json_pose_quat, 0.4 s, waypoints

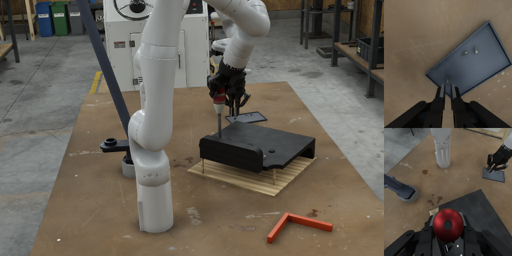R 280 -20 273, -27 51 -82, 88 47 0, 37. L 383 392 44, -6 -10 -99, 88 -47 0, 10. Camera 100 -1606 814, 5 92 -38, 100 -7 -4
{"right": {"position": [0.280, -0.020, 0.273], "rotation": [0.259, -0.492, -0.816, -0.156], "gripper": 0.037}, "left": {"position": [0.383, 0.392, 0.044], "rotation": [0.030, 0.856, 0.514, -0.051], "gripper": 0.010}}

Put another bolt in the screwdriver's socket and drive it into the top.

{"right": {"position": [0.280, -0.020, 0.272], "gripper": 0.027}}
